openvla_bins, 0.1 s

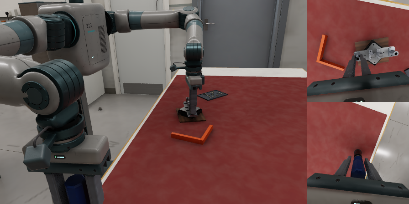R -134 216 435, 5 92 38, -99 0 15, 54. L 176 36 1025, 5 92 38, -2 -38 92, 18. Base. Camera 488, -6 -92 -38

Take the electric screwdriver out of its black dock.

128 128 128 128 128 128 27 128 128 128 128 128 128 0 128 128 128
